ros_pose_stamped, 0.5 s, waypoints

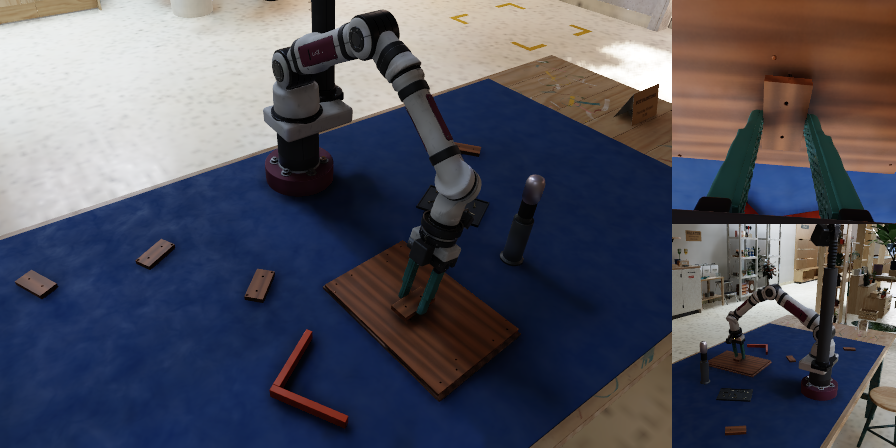R 498 -52 41, 2 -26 -97, 100 8 0, 36. Camera 923 -510 741, -63 42 -65, 55 83 1
pose: {position: {x: 0.4982, y: -0.0523, z: 0.0414}, orientation: {x: 0.671, y: 0.730, z: -0.089, w: 0.094}}
gripper: {position: 0.0356}

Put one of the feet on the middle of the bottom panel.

pose: {position: {x: 0.4981, y: -0.0386, z: 0.0358}, orientation: {x: 0.670, y: 0.731, z: -0.088, w: 0.094}}
gripper: {position: 0.0002}
